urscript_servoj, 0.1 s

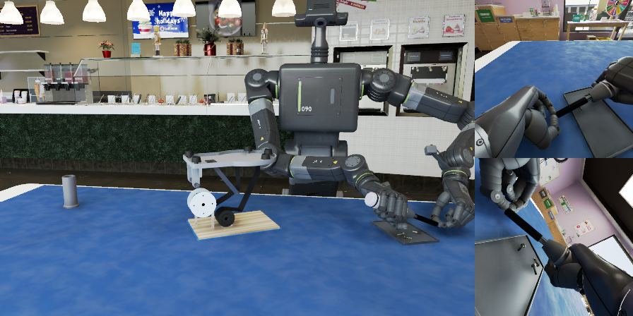R joints 42 -10 -60 68 -27 -45 34, 581 173 25, 62 -4 -78, 63 62 47, 0, tips 36 66 102, 20 36 71, 5 34 71, -9 29 67, -21 28 66. L joints 33 69 -54 106 36 -29 87, 496 303 11, 20 -53 -83, -93 -36 0, 0, tips 17 -39 106, 19 -52 108, 7 -45 63, -10 -43 56, -22 -42 51. Torso joints 253. Base. Camera 1491 -43 381, -97 -17 -20, -18 98 -1
servoj([0.7321, -0.1675, -1.0439, 1.1869, -0.4744, -0.7849, 0.5879]) # right
rq_move(255) # right
set_thumb([0.036, 0.066, 0.102]) # right
set_index([0.020, 0.036, 0.071]) # right
set_middle([0.005, 0.034, 0.071]) # right
set_ring([-0.009, 0.029, 0.067]) # right
set_little([-0.021, 0.028, 0.066]) # right
servoj([0.5728, 1.2032, -0.9474, 1.8493, 0.6221, -0.5115, 1.5147]) # left
rq_move(255) # left
set_thumb([0.017, -0.039, 0.106]) # left
set_index([0.019, -0.052, 0.108]) # left
set_middle([0.007, -0.045, 0.063]) # left
set_ring([-0.010, -0.043, 0.056]) # left
set_little([-0.022, -0.042, 0.051]) # left
set_torso([0.253])
set_base([0.000, 0.000, 0.0000])

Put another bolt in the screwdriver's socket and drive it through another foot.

servoj([0.7301, -0.1791, -1.0478, 1.1816, -0.4863, -0.7980, 0.5900]) # right
set_thumb([0.033, 0.071, 0.098]) # right
set_index([0.021, 0.045, 0.054]) # right
set_middle([0.005, 0.042, 0.055]) # right
set_ring([-0.010, 0.044, 0.055]) # right
set_little([-0.023, 0.040, 0.046]) # right
servoj([0.5747, 1.1974, -0.9445, 1.8544, 0.6174, -0.5150, 1.5186]) # left
set_thumb([0.020, -0.050, 0.101]) # left
set_index([0.022, -0.040, 0.099]) # left
set_base([0.000, 0.000, 0.0001])
